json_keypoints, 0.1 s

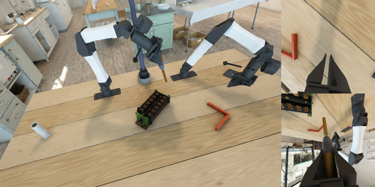R 212 58 274, 32 73 -61, -92 40 0, 30. L 312 479 58, 8 -32 -94, -43 84 -32, 12. Camera 820 -148 682, -70 9 -70, 23 97 -11
{"right": {"points": [174.2, -29.1, 346.5, 235.1, 48.3, 273.7, 189.6, 68.2, 273.7]}, "left": {"points": [302.2, 517.4, 171.5, 305.1, 492.6, 53.0, 318.8, 465.6, 63.3]}}

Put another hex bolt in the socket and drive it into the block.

{"right": {"points": [174.2, -29.1, 346.5, 232.9, 49.2, 273.7, 191.8, 67.3, 273.7]}, "left": {"points": [288.6, 549.9, 173.1, 292.2, 535.3, 53.0, 305.4, 507.3, 61.1]}}
